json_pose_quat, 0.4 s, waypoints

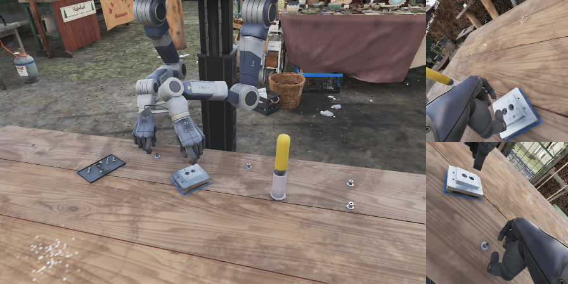R 369 -140 31, 0 1 -100, 98 18 0, 14, tips 17 26 106, 17 68 108, 6 43 74, -10 41 66, -21 39 60. L 476 52 86, 0 1 -100, -68 -73 0, 14, tips 17 -27 107, 17 -68 108, 7 -44 74, -10 -40 66, -21 -39 60. Base. Camera 1216 359 662, -81 -24 -54, -26 96 -4
{"right": {"position": [0.369, -0.140, 0.031], "rotation": [0.003, -0.642, -0.767, -0.003], "gripper": 0.014, "thumb": [0.017, 0.026, 0.106], "index": [0.017, 0.068, 0.108], "middle": [0.006, 0.043, 0.074], "ring": [-0.010, 0.041, 0.066], "little": [-0.021, 0.039, 0.060]}, "left": {"position": [0.476, 0.052, 0.086], "rotation": [0.003, -0.930, 0.367, 0.003], "gripper": 0.014, "thumb": [0.017, -0.027, 0.107], "index": [0.017, -0.068, 0.108], "middle": [0.007, -0.044, 0.074], "ring": [-0.010, -0.040, 0.066], "little": [-0.021, -0.039, 0.060]}, "base": [0.000, 0.000, 0.000]}

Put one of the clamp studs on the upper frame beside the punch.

{"right": {"position": [0.367, -0.126, 0.009], "thumb": [0.017, 0.026, 0.107], "middle": [0.006, 0.044, 0.074]}, "left": {"position": [0.476, 0.051, 0.086], "thumb": [0.017, -0.026, 0.106], "middle": [0.007, -0.043, 0.074]}}
